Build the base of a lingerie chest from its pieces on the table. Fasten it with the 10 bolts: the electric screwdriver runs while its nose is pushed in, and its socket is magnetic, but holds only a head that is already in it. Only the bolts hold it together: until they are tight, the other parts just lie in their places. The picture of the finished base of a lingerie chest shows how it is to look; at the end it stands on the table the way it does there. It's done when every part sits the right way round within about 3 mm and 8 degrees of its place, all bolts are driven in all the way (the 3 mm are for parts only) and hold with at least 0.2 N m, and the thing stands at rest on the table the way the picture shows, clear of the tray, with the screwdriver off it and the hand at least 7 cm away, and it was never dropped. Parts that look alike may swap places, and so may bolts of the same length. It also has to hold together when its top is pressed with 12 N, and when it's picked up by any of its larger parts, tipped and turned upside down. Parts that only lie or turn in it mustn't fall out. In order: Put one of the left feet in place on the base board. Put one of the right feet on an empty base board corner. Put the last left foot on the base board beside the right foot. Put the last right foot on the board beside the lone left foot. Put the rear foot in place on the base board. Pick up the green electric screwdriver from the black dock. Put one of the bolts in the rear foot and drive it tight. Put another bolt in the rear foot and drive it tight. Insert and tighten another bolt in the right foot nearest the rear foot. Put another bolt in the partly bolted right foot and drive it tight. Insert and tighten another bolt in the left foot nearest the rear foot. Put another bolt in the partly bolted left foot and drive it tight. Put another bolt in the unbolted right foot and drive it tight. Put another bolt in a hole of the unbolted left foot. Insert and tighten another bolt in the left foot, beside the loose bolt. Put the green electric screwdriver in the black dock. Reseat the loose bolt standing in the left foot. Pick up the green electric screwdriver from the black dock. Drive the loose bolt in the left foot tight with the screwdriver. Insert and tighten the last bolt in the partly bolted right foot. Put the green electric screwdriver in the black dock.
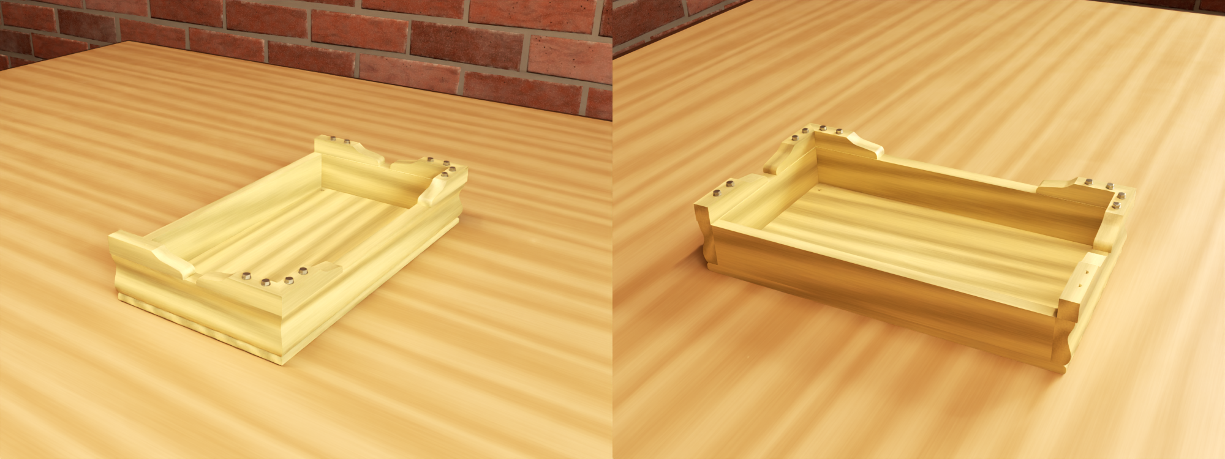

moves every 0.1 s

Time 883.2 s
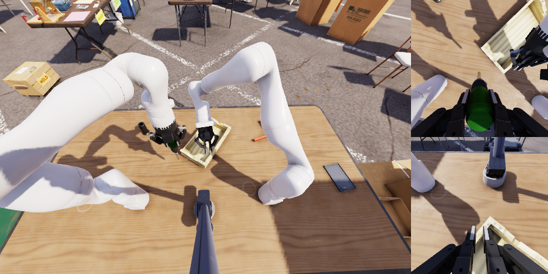C557 R506673335513575435401506487012e534560348 L464630322502600500598498520033e430531253

R550497499507510493500 L471504513501525500500e466491519
R549499499507510492500 L474507515500524501500e471493521
R546499499507509493500 L477508516501523501500e479495519
R544499499507509494500 L478508518501522501500e483496519
R544499499507509494500 L479508519501522500500
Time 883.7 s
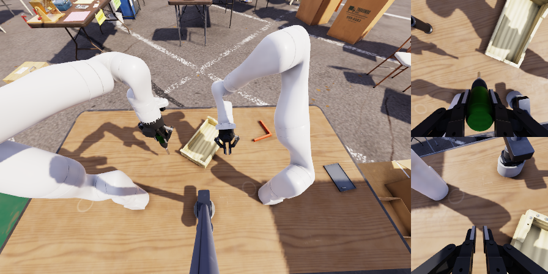C557 R531673334511581442402518506012e546547339 L451634331502600501597499478033e417528264

R545500499507510493500 L481509518501521500500e491497517
R548500499508511493500 L483509516501518500500
R549500499508511494500 L486507515501513500500
R550501499508512494500 L488506514500509500500
R549501498508512494500 L491505510500505500500
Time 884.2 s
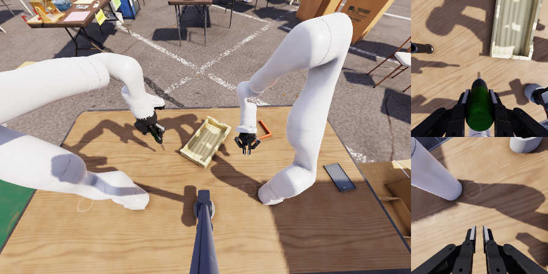C557 R556673333509587451408526530012e558539331 L443639339502600500588498453033e414527272

R549500498508512494500 L494503507
R549500497507512495500 L496502504
R550501496507512495500
R550502494507512495500 L499500501500501500500
R549502493508512495500
